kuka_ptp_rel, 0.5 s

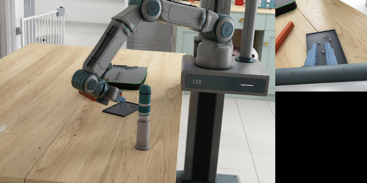R joints 50 70 6 68 -18 102 -7, 327 -357 43, -75 45 -49, 52 86 0, 16. Torso joints 505. Base. Camera 1964 -152 581, -95 -8 -29, -10 99 4

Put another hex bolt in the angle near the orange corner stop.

PTP_REL {A1 -1.11, A2 1.38, A3 -0.12, A4 -0.44, A5 -1.35, A6 -0.71, A7 -0.53}
